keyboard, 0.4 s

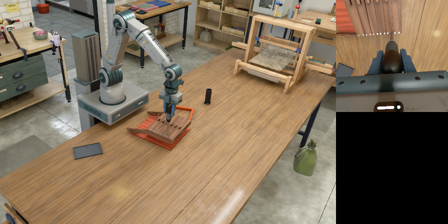R 44 863 1295, -4 100 -4, 86 1 -50, 34. Base. Camera 1863, 2 55 83, 100 -4 0

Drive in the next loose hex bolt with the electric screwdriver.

> f8 x10
